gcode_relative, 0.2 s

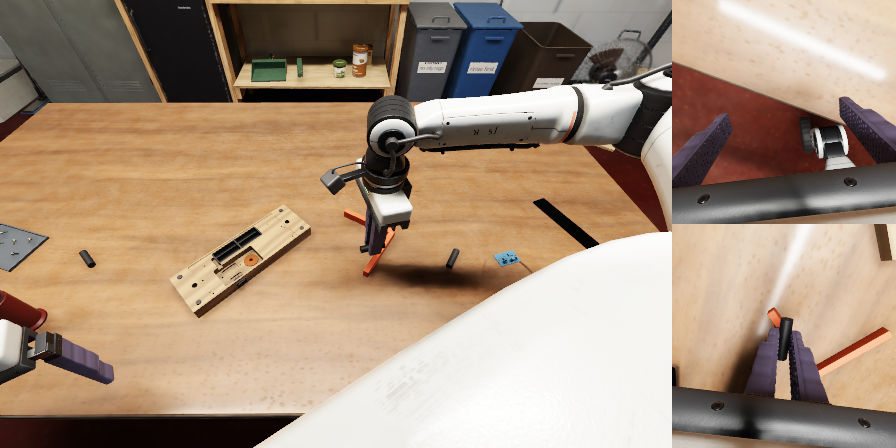R 398 -273 80, -1 -1 -100, 96 -26 0, 13. L 400 266 84, 0 -1 -100, -1 -100 1, 128. Base. Head -30 50. Camera 138 -38 553, 55 -32 -77, -50 -87 0

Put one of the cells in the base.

T1 G91 G1 X0.7 Y0.3 Z0.4 A0.4 B-0.1 C0.0 S0.0
M100 (base) 16.8 0.0 0.0
